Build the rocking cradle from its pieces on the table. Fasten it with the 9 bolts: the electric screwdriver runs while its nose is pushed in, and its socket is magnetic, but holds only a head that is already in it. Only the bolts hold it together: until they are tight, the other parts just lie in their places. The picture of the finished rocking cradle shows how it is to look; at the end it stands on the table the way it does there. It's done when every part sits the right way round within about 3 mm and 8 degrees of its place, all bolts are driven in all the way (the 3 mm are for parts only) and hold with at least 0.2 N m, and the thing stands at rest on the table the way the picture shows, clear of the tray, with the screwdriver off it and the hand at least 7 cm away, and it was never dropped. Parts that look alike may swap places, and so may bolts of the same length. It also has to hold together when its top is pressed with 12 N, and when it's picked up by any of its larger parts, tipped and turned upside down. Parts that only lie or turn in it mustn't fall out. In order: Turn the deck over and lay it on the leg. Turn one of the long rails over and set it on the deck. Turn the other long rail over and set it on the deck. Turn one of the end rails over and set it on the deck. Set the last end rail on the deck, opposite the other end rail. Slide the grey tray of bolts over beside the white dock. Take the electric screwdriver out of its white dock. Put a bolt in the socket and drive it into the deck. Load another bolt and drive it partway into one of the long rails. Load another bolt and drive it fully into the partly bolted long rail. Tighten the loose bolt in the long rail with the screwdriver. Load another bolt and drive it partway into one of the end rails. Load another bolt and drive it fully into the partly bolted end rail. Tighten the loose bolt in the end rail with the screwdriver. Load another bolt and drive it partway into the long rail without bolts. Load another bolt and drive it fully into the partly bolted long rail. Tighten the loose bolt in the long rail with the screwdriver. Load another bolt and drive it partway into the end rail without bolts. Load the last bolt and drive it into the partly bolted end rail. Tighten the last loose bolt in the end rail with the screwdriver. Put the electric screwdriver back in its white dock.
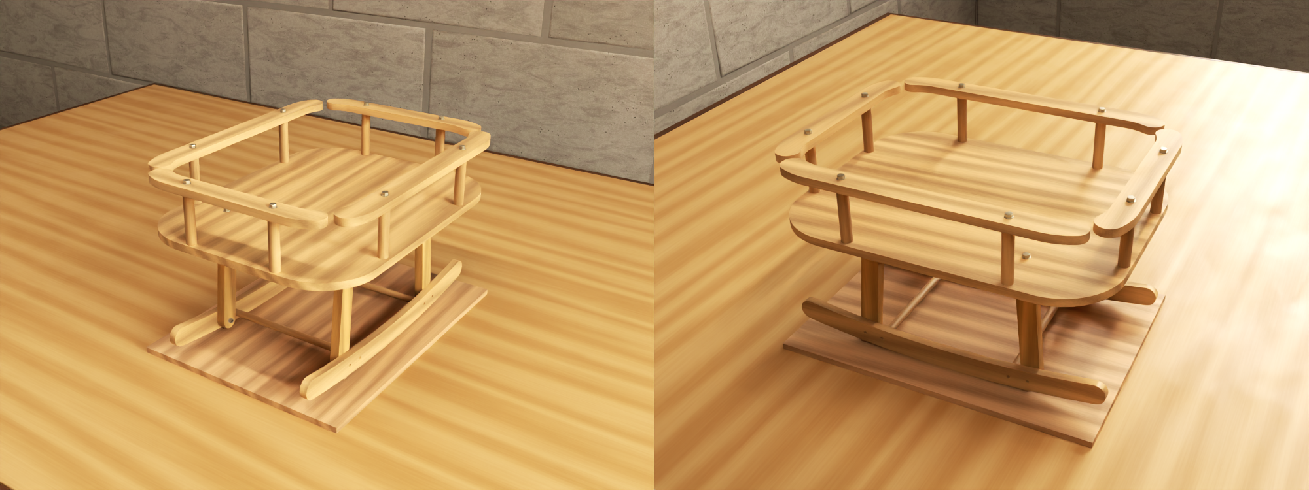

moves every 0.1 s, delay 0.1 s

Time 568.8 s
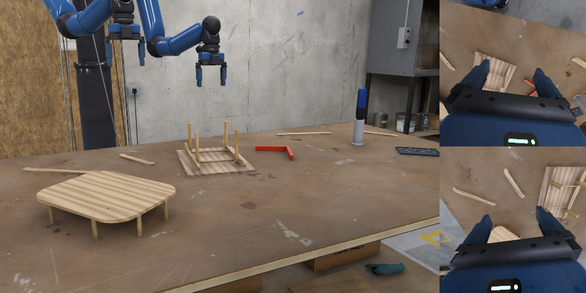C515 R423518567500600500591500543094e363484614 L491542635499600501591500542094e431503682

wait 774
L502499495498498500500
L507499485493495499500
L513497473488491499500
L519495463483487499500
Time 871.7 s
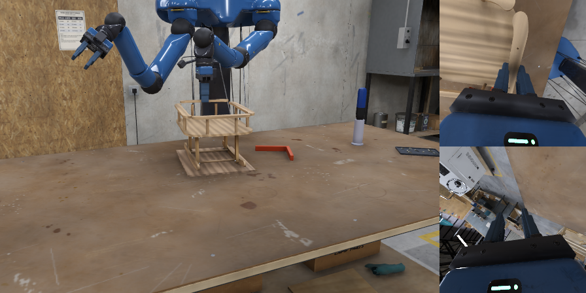C515 R383515569466558426575565516037e425541661 L485554608500600500476500597020e520514678

L500500500
hold
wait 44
L500500500
L500501499
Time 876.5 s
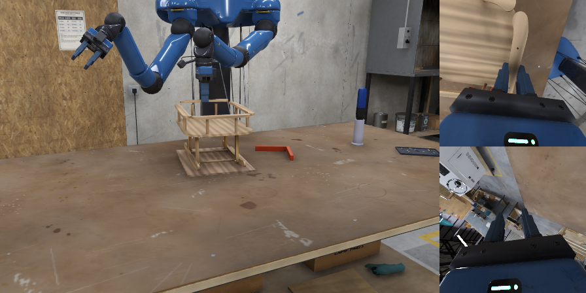C515 R383515569466558426575565516037e425541661 L485554608500600500476500597020e520514678

L500502498
L501502499
L501502500
L500502500
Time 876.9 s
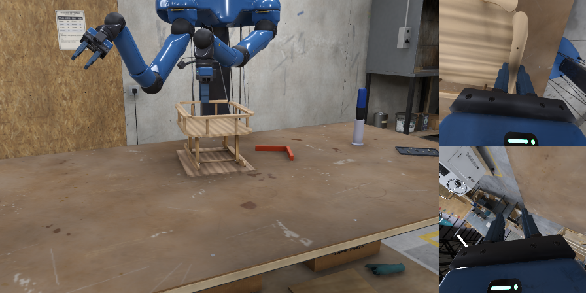C515 R383515569466558426575565516037e425541661 L485555607500600500476500597020e520514678

hold
L500501501
L500502501
hold
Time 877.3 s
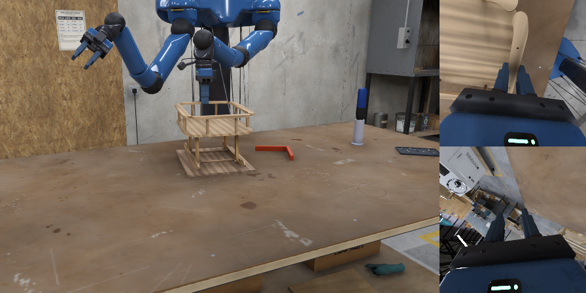C515 R383515569466558426575565516037e425541661 L485556608500600500476500597020e520514678

hold
hold
hold
L501500500
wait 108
L500500500500500500518
hold
hold
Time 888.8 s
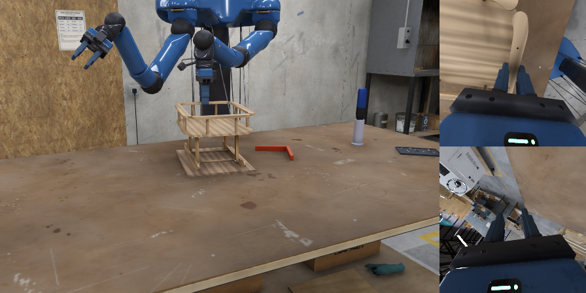C515 R383515569466558426575565516037e425541661 L485556608500600500476500597023e520514678

hold
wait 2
L500499501
L500494501
L499487501
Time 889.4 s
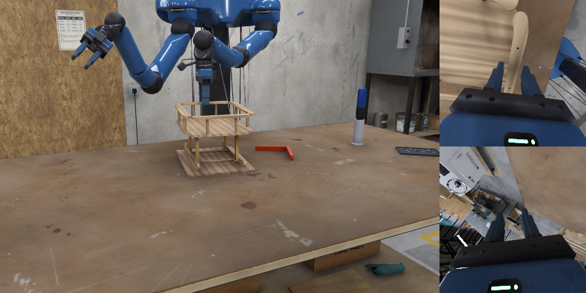C515 R383515569466558426575565516037e425541661 L485555608500600500476500597038e520514678

L498482499
L498481497499500501500
L499481496498500501500
L499483496498500501500
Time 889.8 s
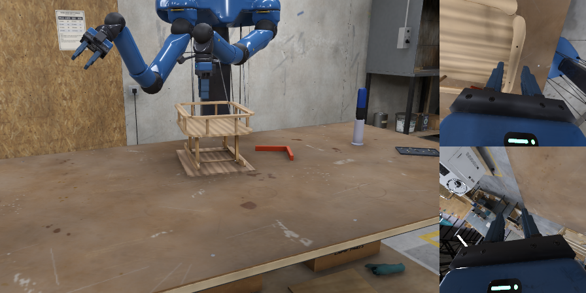C515 R383515569466558426575565516037e425541661 L484548607499600499476501597038e519510677

L499489497
hold
hold
hold
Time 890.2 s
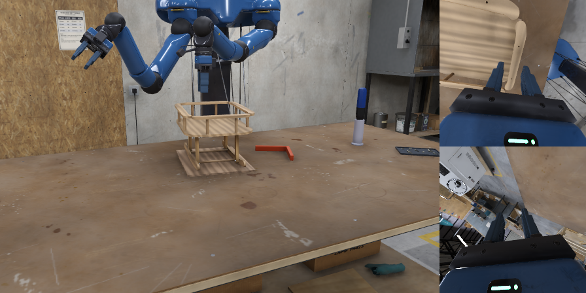C515 R383515569466558426575565516037e425541661 L484544606498600498476502597038e519508676

hold
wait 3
B499504497
B497512491
B494523483
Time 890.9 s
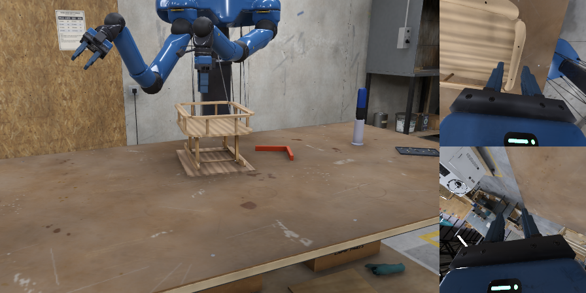C515 R382515571465558426575564515037e426541664 L484545607499600498478502597038e520508677

B491534475
B490544469
B488551463
L502499501 B487556459
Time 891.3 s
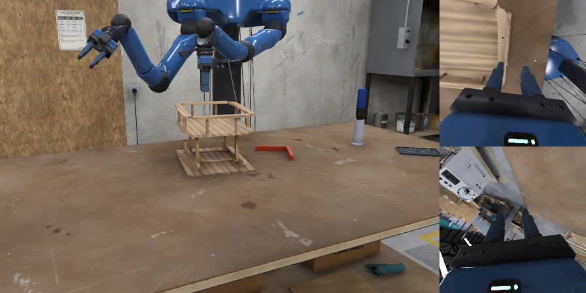C515 R382515593458558430576565508037e434541680 L487544618498600498487502599038e529508685

R501499500 B487558457
B487560456
B487559456
B488556458
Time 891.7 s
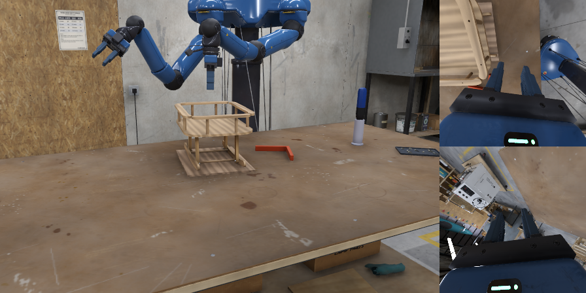C515 R385514623449558436576565498037e448541702 L492544634498600498500502600038e543508694

B488551462
B489544467
B492535474
B494525481
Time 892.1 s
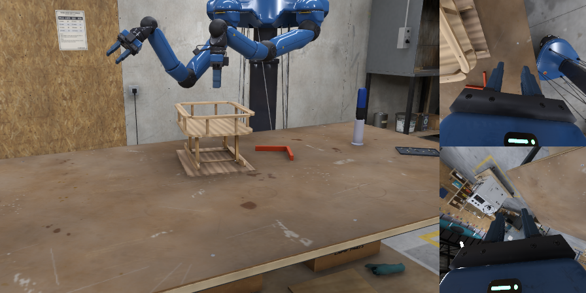C515 R391514645443557441575565490037e461541717 L498544645497600498511502599038e554508700

B496514489
hold
hold
hold
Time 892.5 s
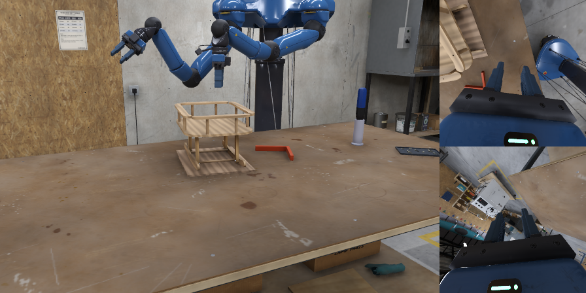C515 R391514649442558443575565488037e463541720 L498544647498600498513502599038e556508700

hold
hold
hold
hold
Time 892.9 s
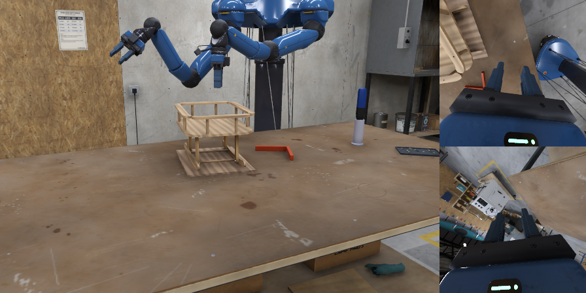C515 R391514649442558443575565488037e463541720 L498544647498600498513502599038e556508700

hold
hold
hold
hold
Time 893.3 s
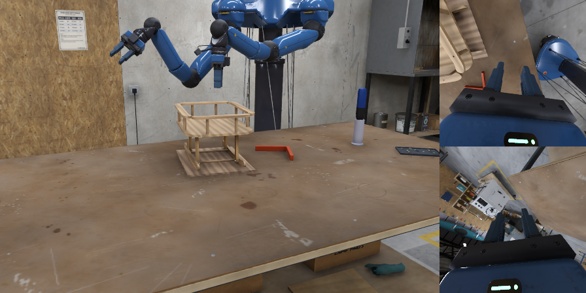C515 R391515649442558443575565488037e463541720 L498544647498600498513502599038e556508701

hold
hold
hold
hold
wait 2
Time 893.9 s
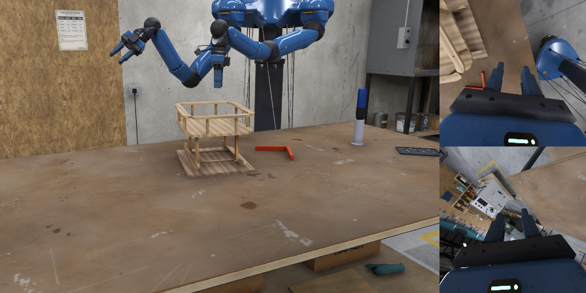C515 R391514649442558443575565488037e463541720 L498544647498600498513502599038e556508700

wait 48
L507499494
L515500485499500500500
L524500476498500500500
L532500469498501499500
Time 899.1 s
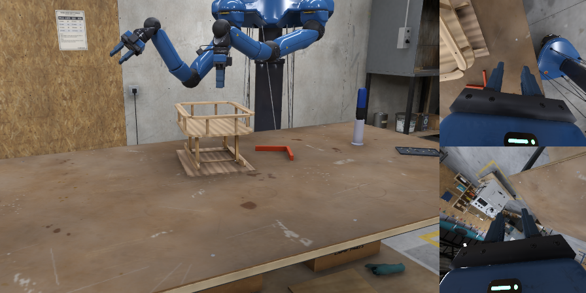C515 R391514649442558443575565488037e463541720 L502544643498600497513503599038e560510698

L537501466498501499500
L539502465498501499500
L541503465497501499500
L541503465497500498500
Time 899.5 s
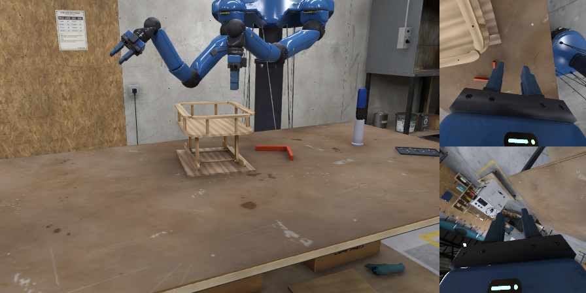C515 R391514649442558443575565488037e463541720 L519545628499600494514506599038e568511691

L541503468498500498500
L542501470498501498476
L545501473498501498500
L547501476498500498500
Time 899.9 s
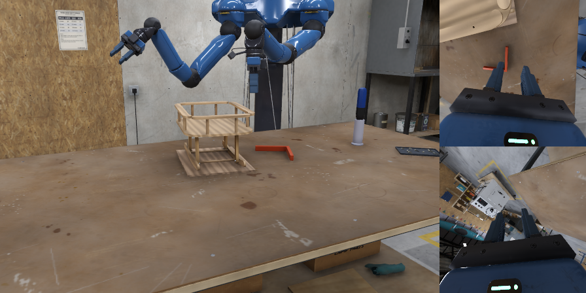C515 R391514649442558443575565488037e463541720 L538546614502600491516508598038e578511684

L548502477498500498500
L549502478498501498500
L548504479498501498500
L546506481499500497500
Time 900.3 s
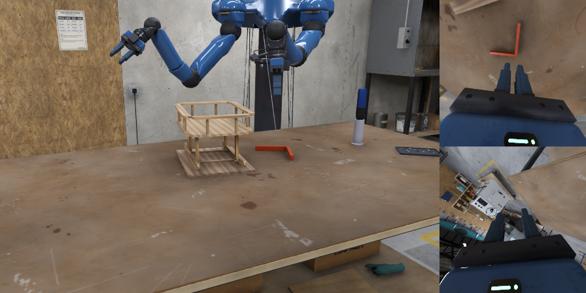C515 R391514649442558443575565488037e463541720 L557547605504599489516510598014e586514681

L547505483499500497500
L549503484499500497500
L552504486499500497500
L553505490499501497500
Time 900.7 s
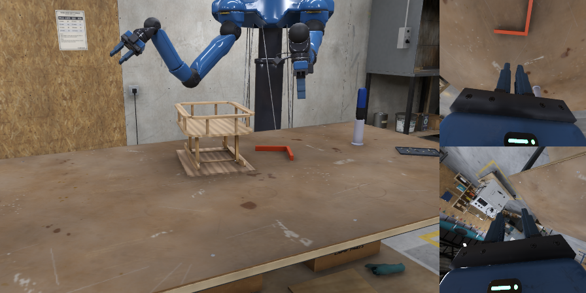C515 R391514649442558443575565488037e463541720 L582550596508599488517511598014e599515677

L553506493499501497500
L552506494499500497500
L552506495499500497500
L554507496500500497500
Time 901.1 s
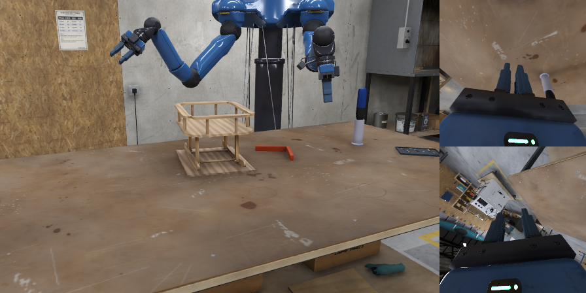C515 R391514649442558443575565488037e463541720 L605552593512598486518511598014e611520677

L553506497500500497500
L550504498500500496500
L549506500500500496500
L550509501501500497500
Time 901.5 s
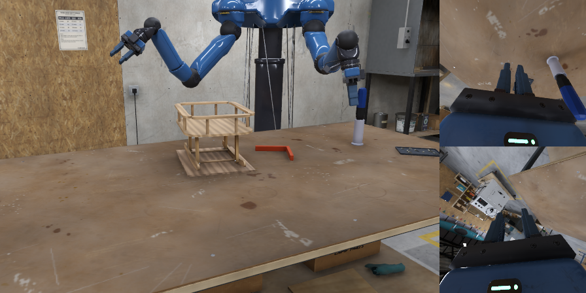C515 R391514649442558443575565488037e463541720 L629555592517598487519510598014e621522677

L551511502501501497500
L552512504500501496500
L551513507501500496500
L550513509501500497500
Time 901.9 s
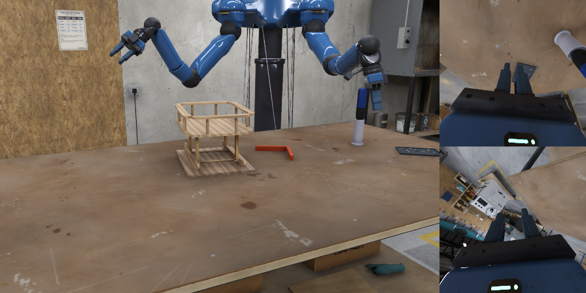C515 R391514649442558443575565488037e463541720 L651561594522597488521508598014e631523679

L549515512501500497500
L549518514501500497500
L548520515502500497500
L547520516502500497500
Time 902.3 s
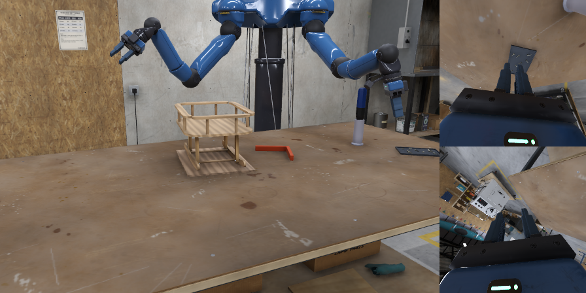C515 R391514649442558443575565488037e463541720 L671567599525596490521505598014e639526682

L542524517501500497500
L537529518501500497500
L528534517
L519538515501500499500
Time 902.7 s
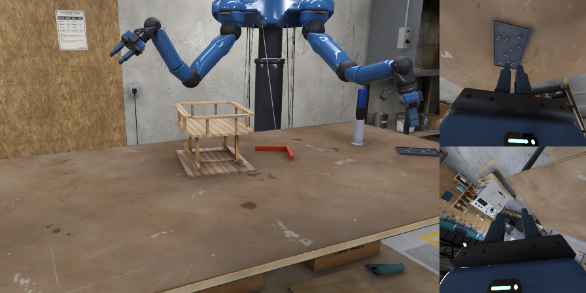C515 R391514649442558443575565488037e463541720 L691580608529595492521501598014e648532688

L510536511
L503527505500500499500
L499516502
hold
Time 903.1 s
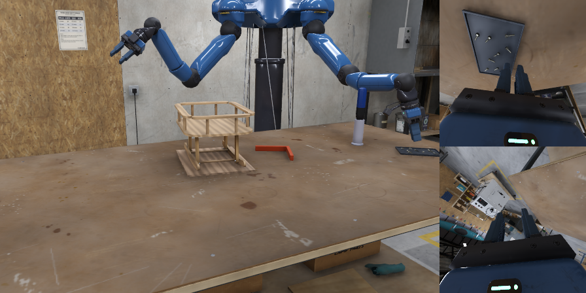C515 R391514649442558443575565488037e463541720 L695594612530595493522500598014e648535690

L500500500
hold
hold
hold
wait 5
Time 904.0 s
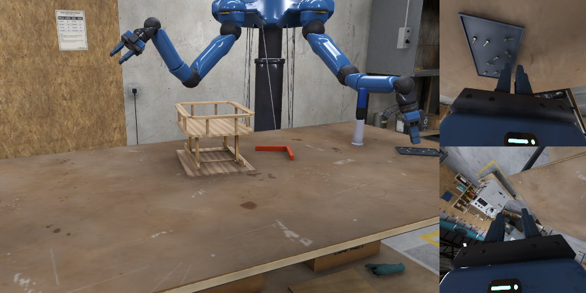C515 R391514649442558443575565488037e463541720 L695595611530595493522500598014e648535690

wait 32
L500501500
L500506500
L501509501
L501510501
L501509501
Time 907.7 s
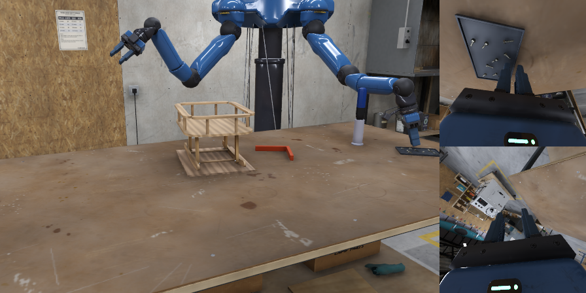C515 R391514649442558443575565488037e463541720 L695598612530595493522500598014e648535690

hold
hold
L500499500500500500486
L500500500
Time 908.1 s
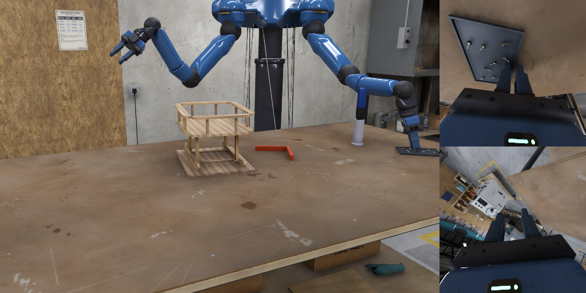C515 R391514649442558443575565488037e463541720 L695600612530595493522500598014e649535690

hold
hold
hold
hold
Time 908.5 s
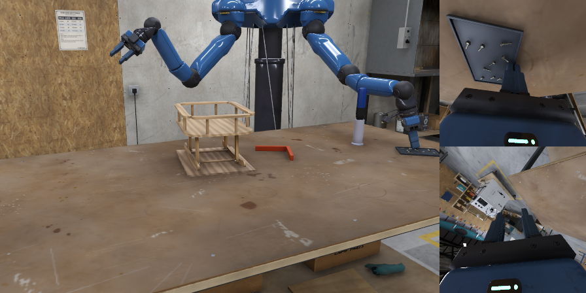C515 R391514649442558443575565488037e463541720 L695600612530595494522500598003e649535690

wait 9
L498499503
L496498507
L495498514
L494498520
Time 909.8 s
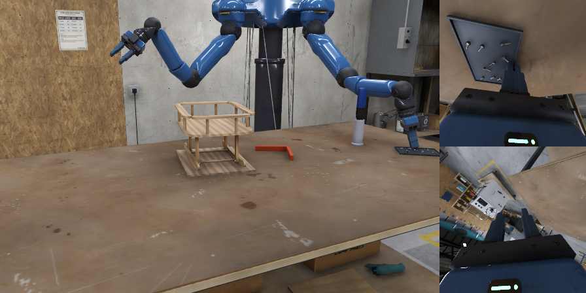C515 R391515649442558443575565488037e463541720 L694600614530595493521501598003e647540693

L493498524
L493498524
L495498524
L496498524
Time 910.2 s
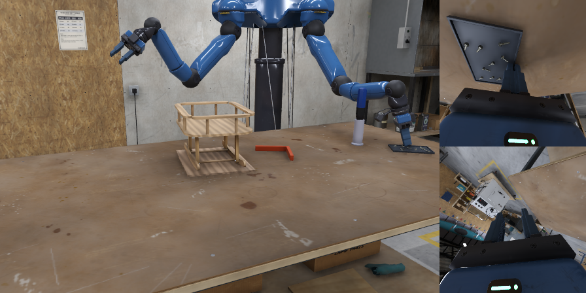C515 R391514649442558443575565488037e463541720 L691600624530595493521501598003e644550702

L496498524
L496498524
L497498524
L497498524
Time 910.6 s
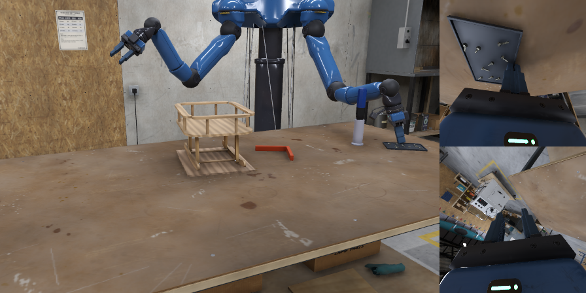C515 R391514649442558443575565488037e463541720 L690600633530595493522501598003e642557711

L497498523
L497499522
L496499522
L495499523
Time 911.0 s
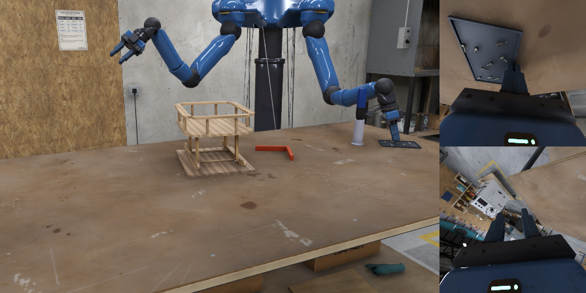C515 R391514649442558443575565488037e463541720 L688599642530595492521501598003e639563718

L495500523
L495500522
L494500523
L493500523
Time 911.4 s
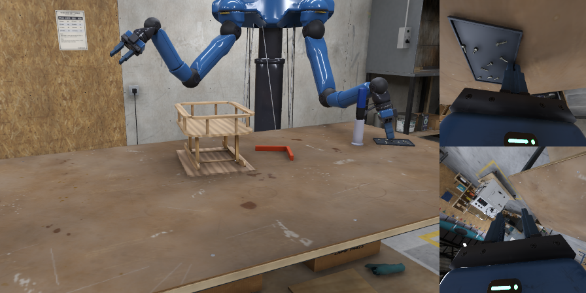C515 R391515649442558443575565488037e463541720 L686599650530595492521502598003e637566724

L492500523
L489500522
L487500521
L485500520
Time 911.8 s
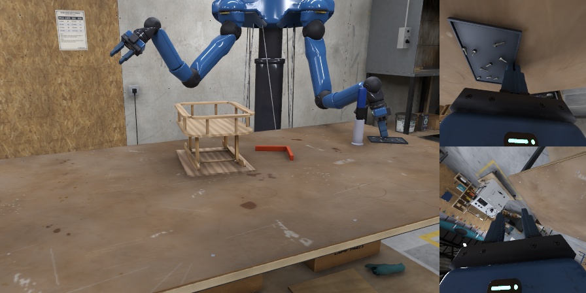C515 R391514649442558443575565488037e463541720 L682600660530595492521501598003e633570733

L484500519
L483499518
L481499516501502501500
L481499513
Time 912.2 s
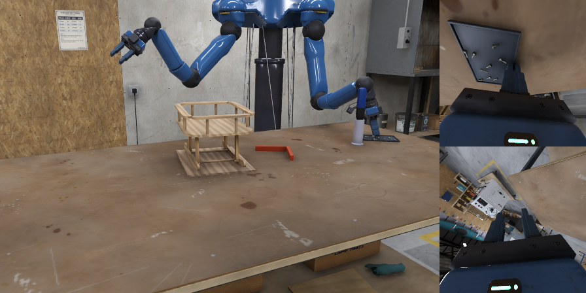C515 R391514649442558443575565488037e463541720 L675600667530595493521501598003e629572741

L481500512
L480500512
L479500513
L479499513
